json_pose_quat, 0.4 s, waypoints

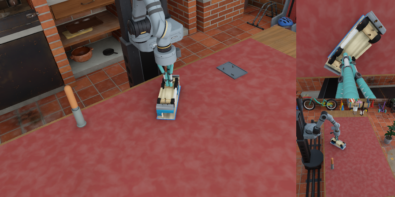R 463 -120 94, 0 4 -100, 69 -72 -3, 6. Base. Camera 1436 -639 906, -72 29 -63, 46 88 -13
{"arm": {"position": [0.463, -0.120, 0.094], "rotation": [0.018, -0.928, -0.373, -0.007], "gripper": 0.006}, "base": [0.000, 0.000, 0.000]}

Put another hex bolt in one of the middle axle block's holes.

{"arm": {"position": [0.463, -0.120, 0.091], "gripper": 0.000}}
